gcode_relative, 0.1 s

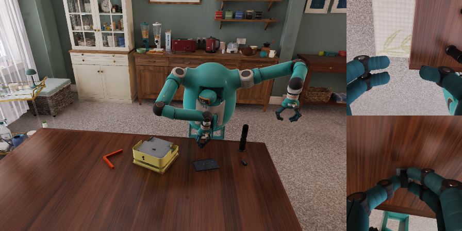R 283 -42 39, -16 -6 -99, 32 -95 0, 6, tips 0 -12 145, 12 12 146, -12 11 147. L 330 440 275, 0 0 -100, 0 -100 0, 36, tips 0 28 130, 12 -26 131, -12 -26 130. Base. Camera 1596 -115 922, -89 -9 -46, -10 99 1

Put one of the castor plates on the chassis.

T1 G91 G1 X0.0 Y0.0 Z3.0 A0.0 B0.0 C0.0 S0.0
T2 G91 G1 X0.0 Y0.0 Z0.0 A0.0 B0.0 C0.0 S36.5
